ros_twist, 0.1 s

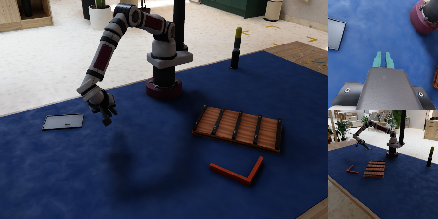R 147 -318 61, -49 44 -75, 36 89 29, 10. Camera 1036 -634 653, -72 44 -53, 52 85 1

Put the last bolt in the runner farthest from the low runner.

twist: {linear: {x: -0.040, y: -0.062, z: 0.003}, angular: {x: -0.26, y: 0.07, z: -0.83}}
gripper: {position: 0.010}
